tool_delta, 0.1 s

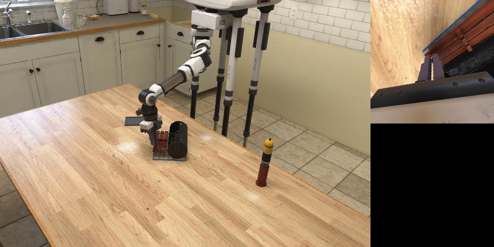R -119 811 1230, 11 99 -7, 50 0 86, 6. Base. Camera 891, 2 50 87, 100 -4 0

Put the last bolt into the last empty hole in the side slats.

R500499502501499500497
